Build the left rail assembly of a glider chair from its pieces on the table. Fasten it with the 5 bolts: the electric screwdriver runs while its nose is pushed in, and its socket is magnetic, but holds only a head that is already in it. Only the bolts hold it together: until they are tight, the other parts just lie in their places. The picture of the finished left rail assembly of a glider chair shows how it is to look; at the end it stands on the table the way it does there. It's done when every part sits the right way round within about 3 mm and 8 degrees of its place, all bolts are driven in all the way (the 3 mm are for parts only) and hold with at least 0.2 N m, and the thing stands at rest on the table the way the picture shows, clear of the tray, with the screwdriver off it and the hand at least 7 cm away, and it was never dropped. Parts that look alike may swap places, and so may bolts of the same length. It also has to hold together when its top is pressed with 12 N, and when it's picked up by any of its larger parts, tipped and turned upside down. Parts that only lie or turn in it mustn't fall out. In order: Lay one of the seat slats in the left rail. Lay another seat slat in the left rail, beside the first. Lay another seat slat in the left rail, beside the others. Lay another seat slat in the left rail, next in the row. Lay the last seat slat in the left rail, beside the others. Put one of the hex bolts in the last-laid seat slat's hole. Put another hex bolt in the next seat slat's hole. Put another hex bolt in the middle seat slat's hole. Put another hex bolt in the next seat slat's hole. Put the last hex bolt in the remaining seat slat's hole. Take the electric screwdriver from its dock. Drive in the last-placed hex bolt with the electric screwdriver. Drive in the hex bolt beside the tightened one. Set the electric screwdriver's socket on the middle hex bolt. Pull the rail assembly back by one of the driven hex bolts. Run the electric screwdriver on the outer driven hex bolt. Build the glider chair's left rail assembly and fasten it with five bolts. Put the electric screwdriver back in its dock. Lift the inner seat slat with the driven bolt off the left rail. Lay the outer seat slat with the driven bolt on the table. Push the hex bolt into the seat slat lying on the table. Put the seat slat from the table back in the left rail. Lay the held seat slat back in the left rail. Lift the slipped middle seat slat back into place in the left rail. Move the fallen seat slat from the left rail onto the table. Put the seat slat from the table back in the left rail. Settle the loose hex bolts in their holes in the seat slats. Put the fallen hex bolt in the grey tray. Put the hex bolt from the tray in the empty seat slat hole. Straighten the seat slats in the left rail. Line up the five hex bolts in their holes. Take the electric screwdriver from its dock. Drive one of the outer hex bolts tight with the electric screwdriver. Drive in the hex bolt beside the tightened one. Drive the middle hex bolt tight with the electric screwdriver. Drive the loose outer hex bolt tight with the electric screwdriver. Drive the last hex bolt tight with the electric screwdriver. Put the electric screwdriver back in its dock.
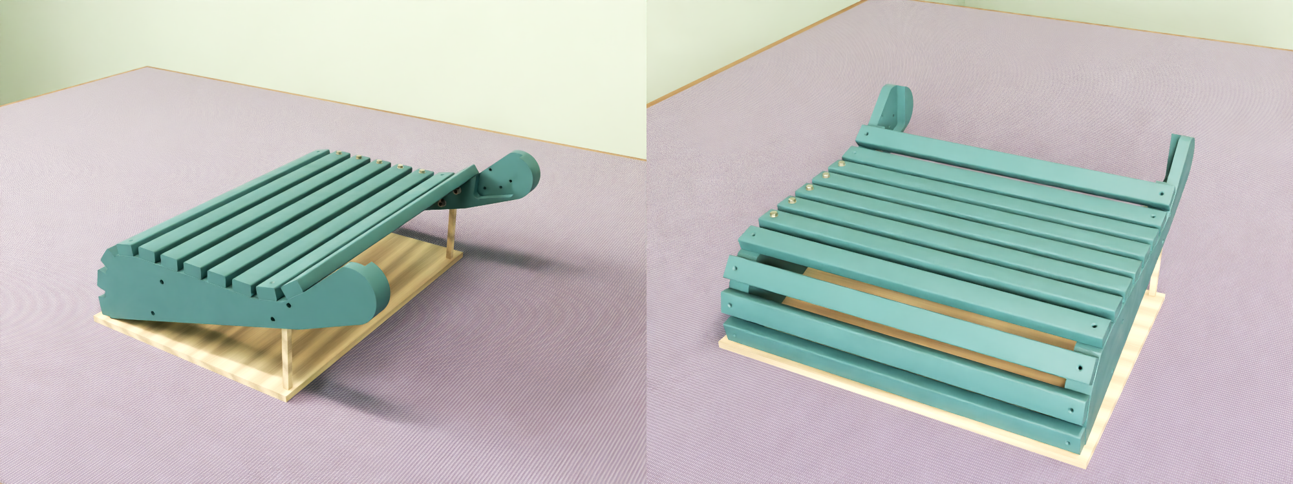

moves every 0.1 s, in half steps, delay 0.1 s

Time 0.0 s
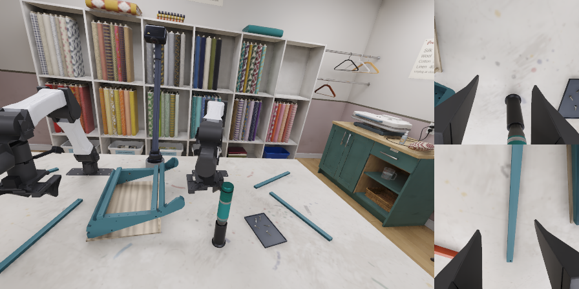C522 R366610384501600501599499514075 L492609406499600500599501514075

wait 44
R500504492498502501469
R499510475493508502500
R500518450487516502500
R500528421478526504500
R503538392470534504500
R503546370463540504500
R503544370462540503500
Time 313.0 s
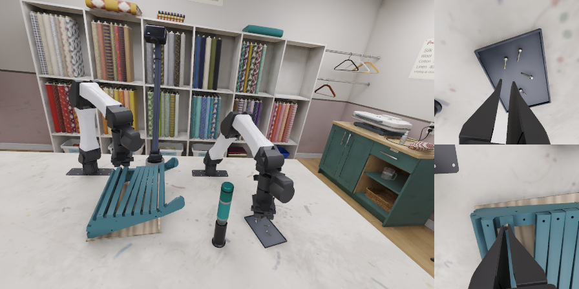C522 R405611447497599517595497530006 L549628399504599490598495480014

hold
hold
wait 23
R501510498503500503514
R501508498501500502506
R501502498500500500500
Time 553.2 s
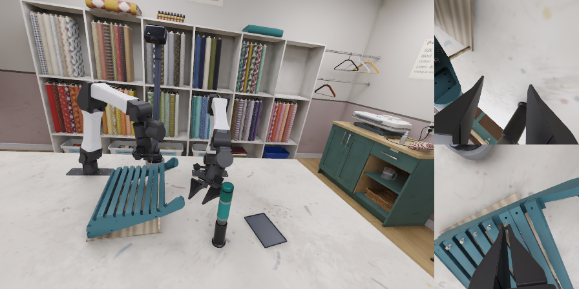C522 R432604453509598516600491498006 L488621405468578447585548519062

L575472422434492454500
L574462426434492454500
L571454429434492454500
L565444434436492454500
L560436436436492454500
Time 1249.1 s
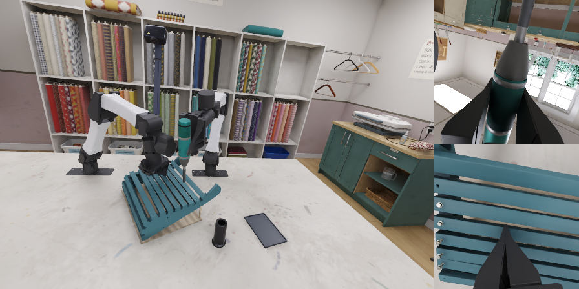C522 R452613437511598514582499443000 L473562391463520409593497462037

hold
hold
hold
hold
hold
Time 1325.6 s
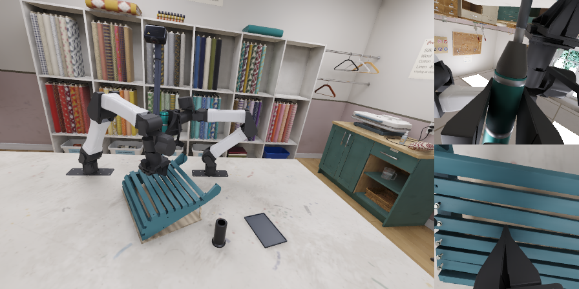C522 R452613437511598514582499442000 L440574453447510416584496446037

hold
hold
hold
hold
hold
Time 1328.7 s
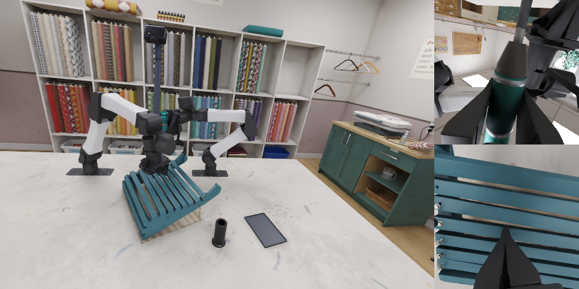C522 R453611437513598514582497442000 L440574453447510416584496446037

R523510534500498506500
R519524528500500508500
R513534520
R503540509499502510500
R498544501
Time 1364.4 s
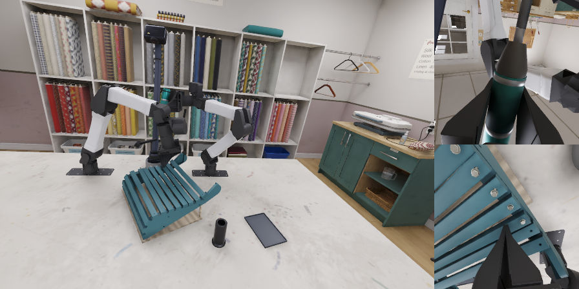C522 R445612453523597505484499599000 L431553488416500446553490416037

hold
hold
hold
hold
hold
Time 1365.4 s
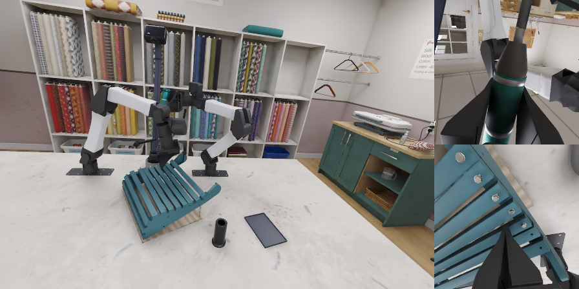C522 R444612453521598505484499599000 L431553488416500446553490416037

hold
hold
hold
hold
hold
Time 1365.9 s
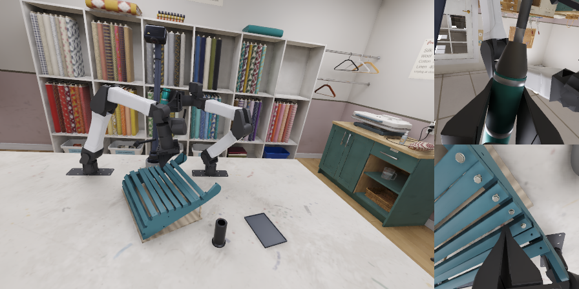C522 R444612453521598505484499599000 L431553488416500446553490416037

hold
R466522496
hold
hold
hold
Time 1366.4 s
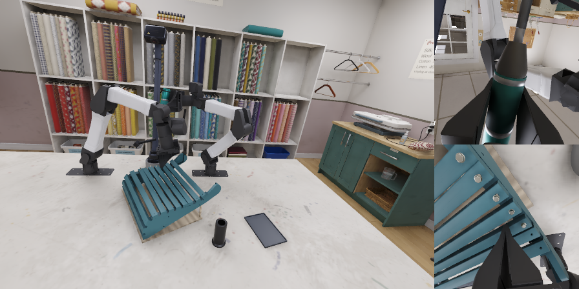C522 R444612453521598505484499599000 L431553488416500446553490416037

hold
hold
hold
hold
hold
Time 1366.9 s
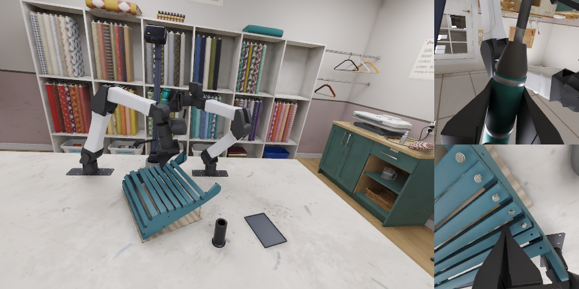C522 R444612453521598505484499599000 L431553488416500446553490416037

hold
hold
hold
hold
hold
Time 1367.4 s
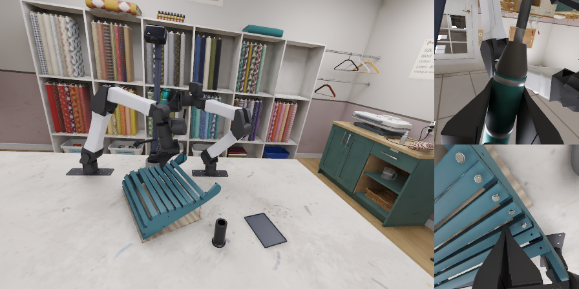C522 R444612453521598505484499599000 L431553488416500446553490416037

hold
hold
hold
hold
hold
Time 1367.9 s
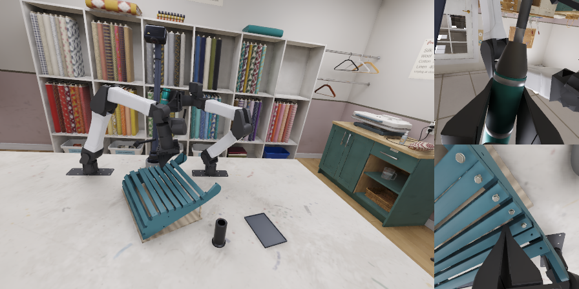C522 R444612453521598505484499599000 L431553488416500446553490416037

hold
hold
hold
hold
hold
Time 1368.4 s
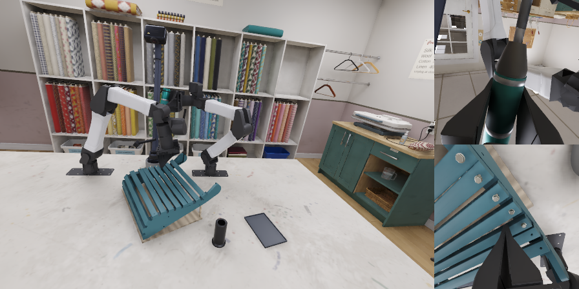C522 R444612453521598505484499599000 L431553488416500446553490416037

hold
hold
hold
hold
hold
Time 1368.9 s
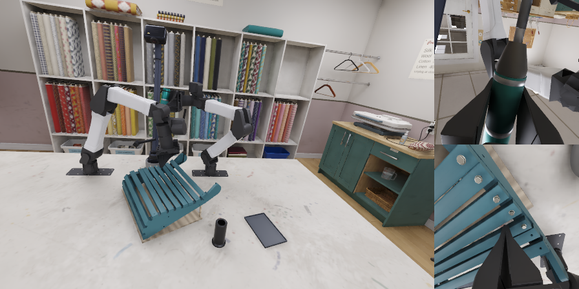C522 R443612453521598505484499599000 L431553488416500446553490416037

hold
hold
hold
R470522497501502517500
hold
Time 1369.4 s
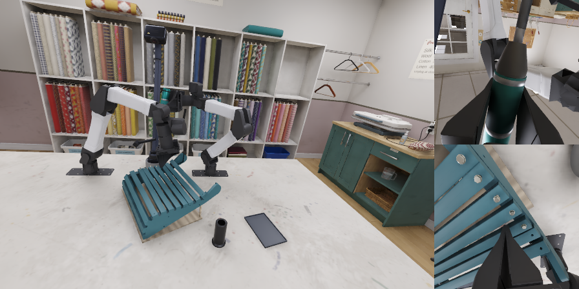C522 R443612453521598504484499599000 L431553488416500446553490416037

hold
hold
hold
hold
hold
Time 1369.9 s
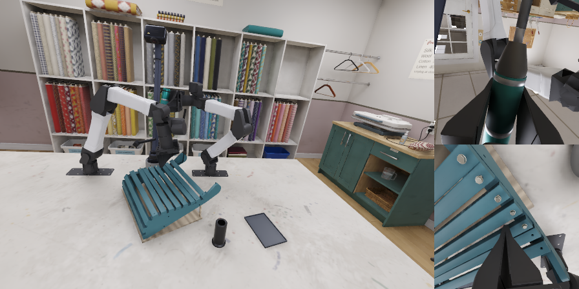C522 R443612453521598504484499599000 L431553488416500446553490416037

hold
hold
R474520496500500513500
R481514494500500508500
R487508494498500506500
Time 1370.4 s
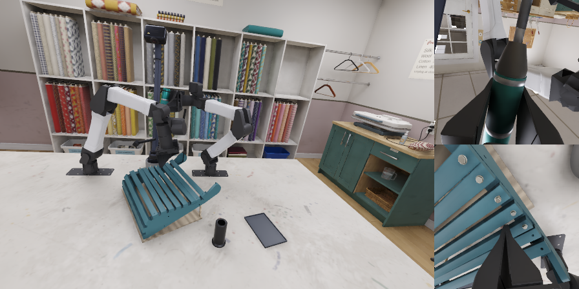C522 R443612453520598504484499599000 L431553488416500446553490416037

R490502493499500502500
R496492493498500499500
R504480493497500495500
R506470493498500493500
R508464494
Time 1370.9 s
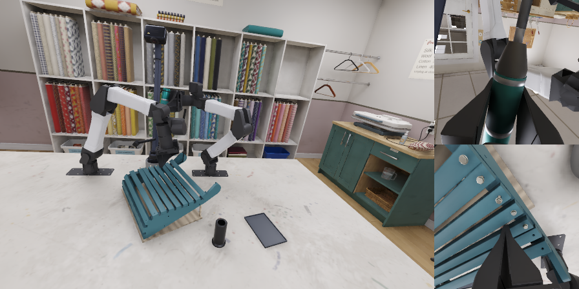C522 R443612453521598504485499599000 L431553488416500446553490416037

R514456496501496488500
R526450495504490480500
R531456493505480474500
R530468490510470472500
R535474487512460466500
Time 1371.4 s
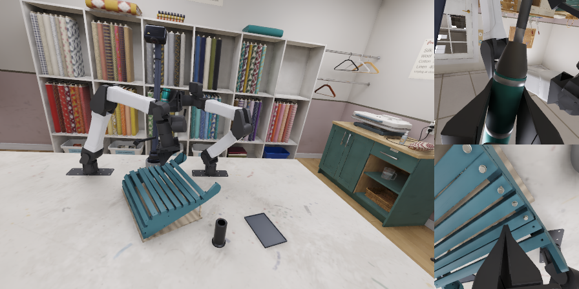C522 R445609453524597505483499599000 L431553488416500446553490416037

R546474484512452460500
R551484484514446458500
R555502485516444461500
R554512487515444463500
R553514489515446465500
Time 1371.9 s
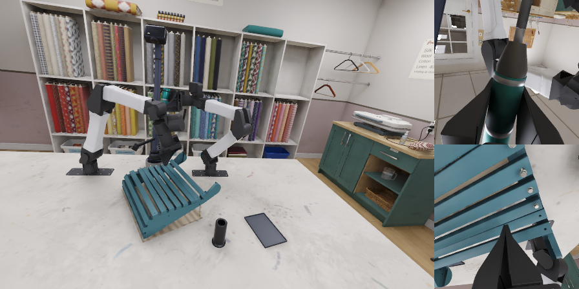C522 R450607450535592517464497593000 L431553488416500446553490416037

R546520493513454469500
R536528498511462476500
R527536502509472484500
R515536505
R512532503
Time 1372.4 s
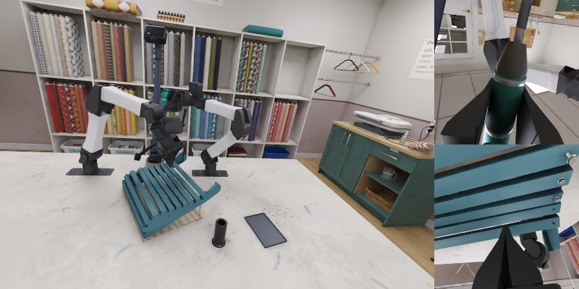C522 R456607447544585530445500583000 L431553488416500446553490416037

hold
hold
R506520500
hold
hold
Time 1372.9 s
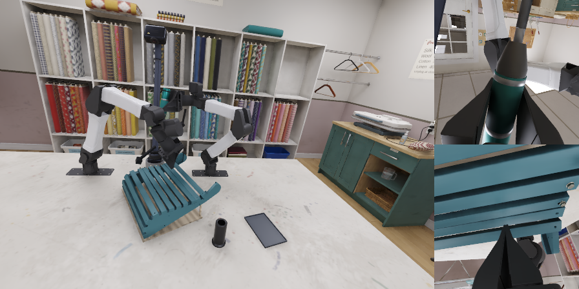C522 R457609448545583532441501581000 L431553488416500446553490416037

hold
hold
hold
hold
hold
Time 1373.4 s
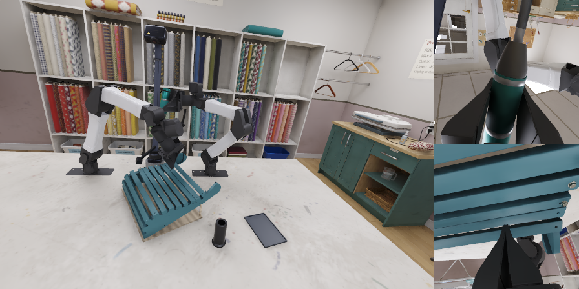C522 R457609448546583532441501581000 L431553488416500446553490416037

hold
hold
hold
hold
hold
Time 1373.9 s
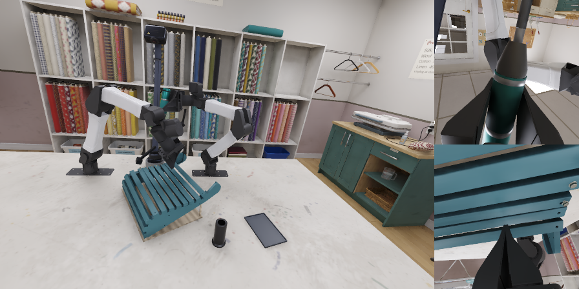C522 R457609448546583532441501581000 L431553488416500446553490416037

hold
hold
hold
hold
hold
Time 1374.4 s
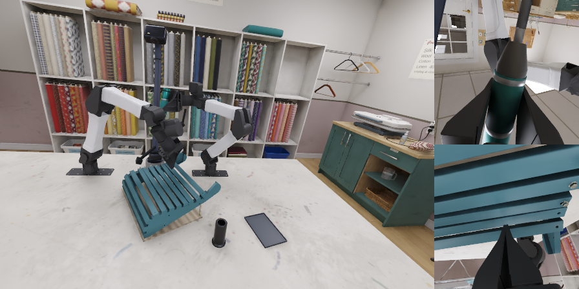C522 R457609448546583532441501581000 L431553488416500446553490416037

hold
hold
hold
hold
hold
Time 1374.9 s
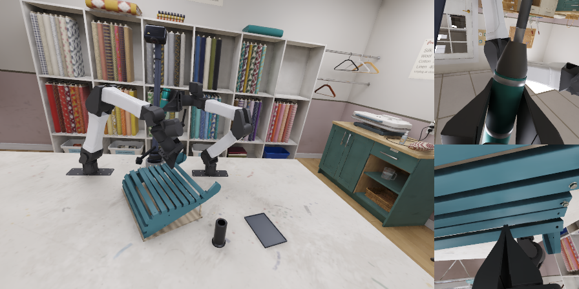C522 R457609448546583532441501581000 L431553488416500446553490416037

hold
hold
hold
hold
hold
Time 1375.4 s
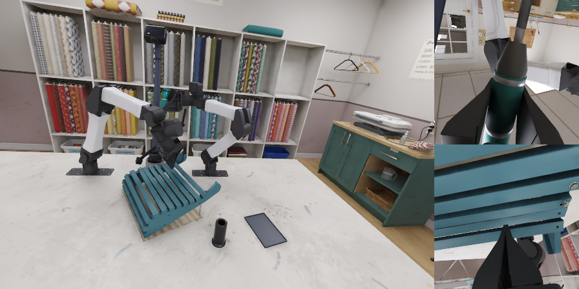C522 R457609448546583532441501581000 L431553488416500446553490416037

hold
hold
hold
hold
hold
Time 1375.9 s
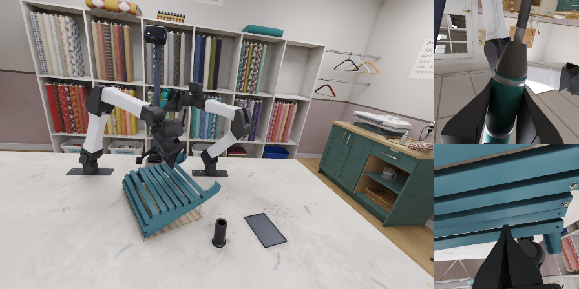C522 R457609448546583532441501581000 L431553488416500446553490416037

hold
hold
hold
hold
hold
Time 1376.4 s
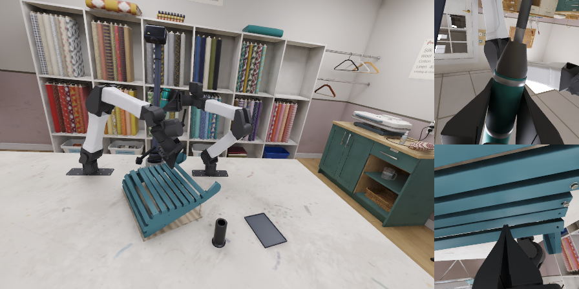C522 R457609448546583532441501581000 L431553488416500446553490416037

hold
hold
hold
hold
hold
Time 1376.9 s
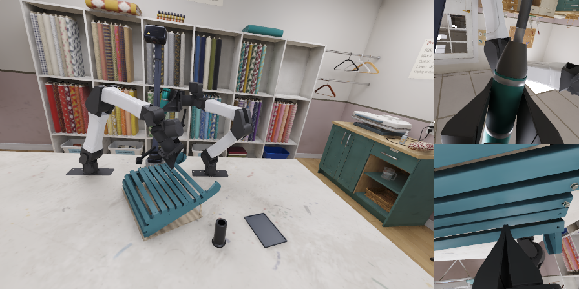C522 R457609448545583532441501581000 L431553488416500446553490416037

hold
hold
hold
hold
hold
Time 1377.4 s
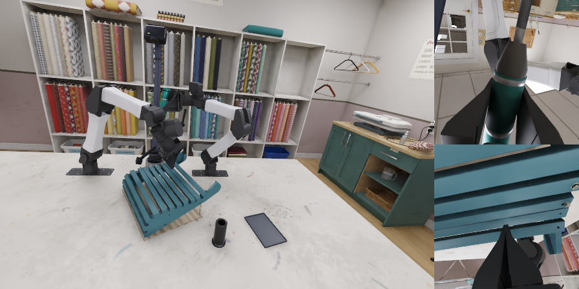C522 R457609448545583532441501581000 L431553488416500446553490416037

hold
hold
hold
hold
hold
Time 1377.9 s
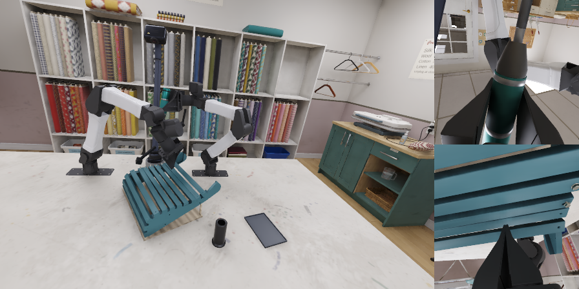C522 R457609448545583532441501581000 L431553488416500446553490416037

hold
hold
hold
hold
hold
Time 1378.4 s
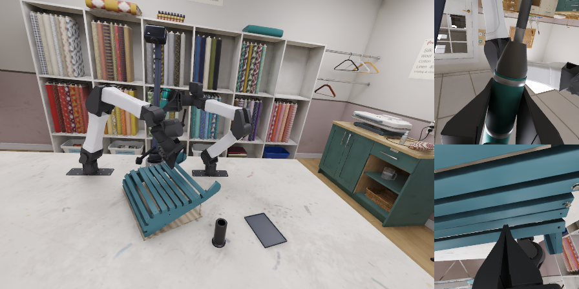C522 R457609448545583532441501581000 L431553488416500446553490416037

hold
hold
hold
hold
hold
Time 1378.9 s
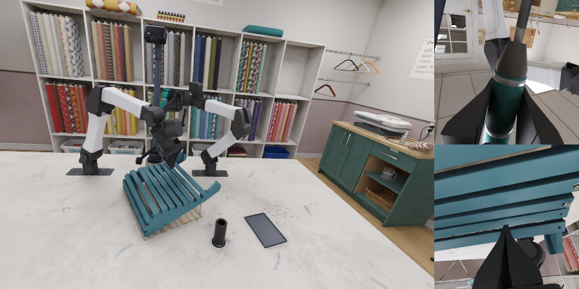C522 R457609448545583532441501581000 L431553488416500446553490416037

hold
hold
hold
hold
hold
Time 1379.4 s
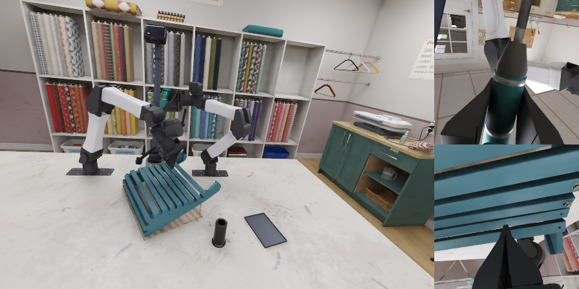C522 R457609448545583532441501581000 L431553488416500446553490416037

hold
hold
hold
hold
hold
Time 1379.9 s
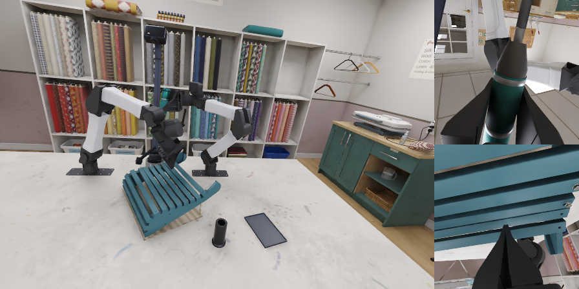C522 R457609448545583532441501581000 L431552488416500446553490416037

hold
hold
hold
hold
hold
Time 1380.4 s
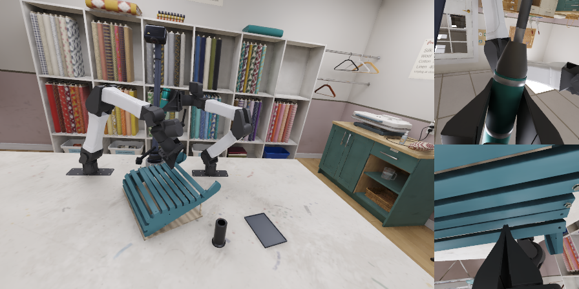C522 R457609448545583532441501581000 L431552488416500446553490416037

hold
hold
hold
hold
hold
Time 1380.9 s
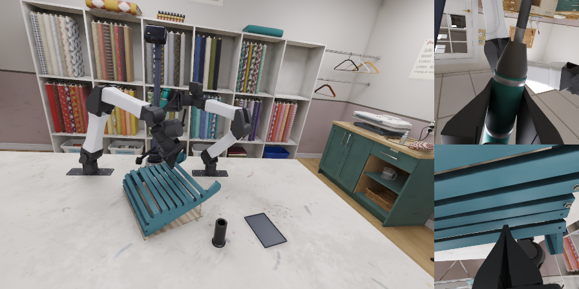C522 R457609448545583532441501581000 L431552488416500446553490416037

hold
hold
hold
hold
hold
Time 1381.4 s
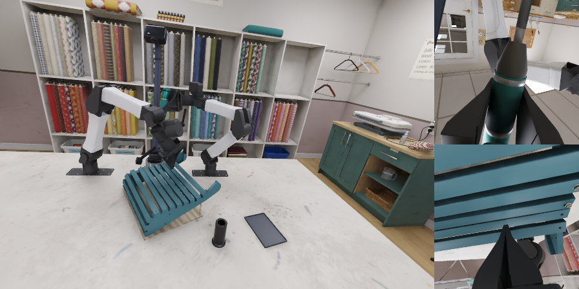C522 R457609448545583532441501581000 L431552488416500446553490416037

hold
hold
hold
hold
hold
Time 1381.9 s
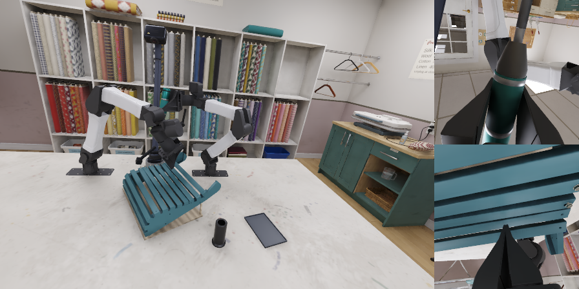C522 R457609448545583532441501581000 L431552488416500446553490416037

hold
hold
hold
hold
hold
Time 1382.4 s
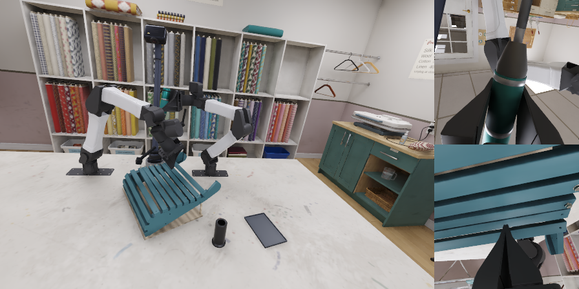C522 R457609448545583532441501581000 L431552488416500446553490416037

hold
hold
hold
hold
hold
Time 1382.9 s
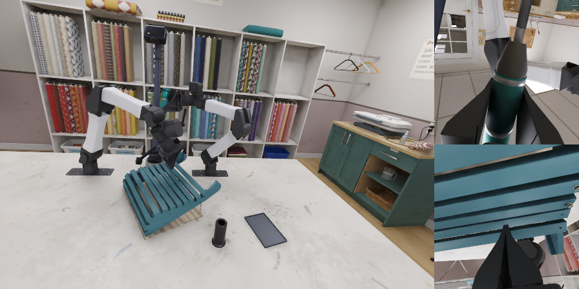C522 R457609448545583532441501581000 L431552488416500446553490416037

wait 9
R504516501
R510510509502494501500
R514508517502492499500
R515518521504490501500
R513528520
